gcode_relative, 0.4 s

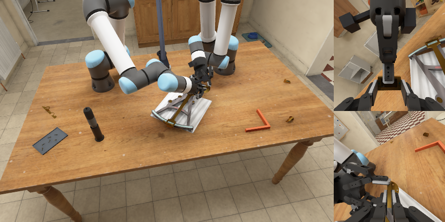R 424 135 939, -41 72 -55, 85 10 -51, 8. L 392 157 928, 91 -4 -41, -32 -68 -66, 47. Camera 1204 -166 1625, -69 10 -72, 17 98 -3

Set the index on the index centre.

T1 G91 G1 X0.0 Y0.0 Z0.0 A0.0 B0.0 C0.0 S0.3
T2 G91 G1 X0.7 Y0.1 Z-0.4 A-0.1 B0.2 C-0.2 S61.0
